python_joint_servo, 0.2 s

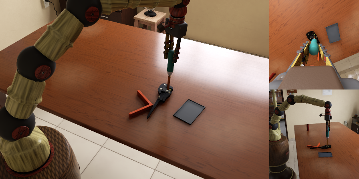R joints -3 32 11 60 1 77 3, 750 47 240, -1 3 -100, 0 -100 -3, 36. Torso joints 80. Base. Camera 56 -720 901, 41 64 -65, 84 -54 0
arm.servo_j([-0.054, 0.562, 0.186, 1.051, 0.024, 1.338, 0.050])
arm.gripper.move(0.036)
torso.move(0.080)
base.move(0.000, 0.000, 0.000)

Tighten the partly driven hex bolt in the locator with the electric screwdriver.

arm.servo_j([-0.056, 0.550, 0.193, 1.068, 0.023, 1.328, 0.052])
arm.gripper.move(0.021)
